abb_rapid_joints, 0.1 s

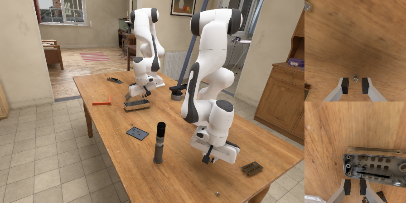R joints 19 18 32 140 -1 32 -37, 326 16 89, -20 0 -98, 98 -4 -20, 16. L joints -12 17 -30 152 35 15 -48, 322 667 55, 0 0 -100, 45 -89 0, 23. Camera 879 1028 630, -47 -76 -45, -87 50 6
T_ROB_R: MoveAbsJ [18.6,18.0,32.3,140.0,-1.1,32.2,-36.6], vmax, fine, tool0;
T_ROB_R: g_MoveTo 16.0;
T_ROB_L: MoveAbsJ [-11.7,17.3,-30.3,152.4,35.0,15.2,-48.3], vmax, fine, tool0;
T_ROB_L: g_MoveTo 23.5;

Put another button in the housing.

T_ROB_R: MoveAbsJ [17.6,17.7,33.0,140.0,0.4,32.2,-37.3], vmax, fine, tool0;
T_ROB_L: MoveAbsJ [-11.9,17.2,-30.1,152.4,34.8,15.2,-49.1], vmax, fine, tool0;
